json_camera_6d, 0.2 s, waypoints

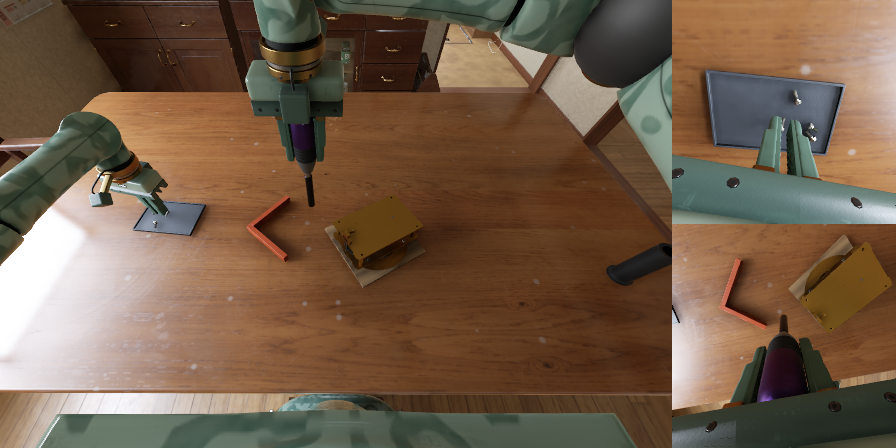R -47 -111 400, 0 57 82, 100 1 0, 34. L -432 -37 634, 0 57 82, -97 -19 13, 8. Base. Head 0 55. Camera 535, 0 -57 -82
{"right": {"position": [-0.047, -0.111, 0.400], "rotation": [0.006, -0.821, 0.572, 1.000, 0.006, -0.001], "gripper": 0.034}, "left": {"position": [-0.432, -0.037, 0.634], "rotation": [-0.230, 0.798, -0.557, -0.973, -0.188, 0.132], "gripper": 0.008}, "base": [0.000, 0.000, 0.000], "head": [-0.001, 0.961]}

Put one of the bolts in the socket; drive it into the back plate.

{"right": {"position": [-0.047, -0.112, 0.399], "rotation": [0.008, -0.821, 0.571, 1.000, 0.008, -0.003], "gripper": 0.000}, "left": {"position": [-0.432, -0.036, 0.632], "rotation": [-0.230, 0.798, -0.557, -0.973, -0.188, 0.132], "gripper": 0.009}, "base": [0.000, 0.000, 0.000], "head": [-0.001, 0.960]}
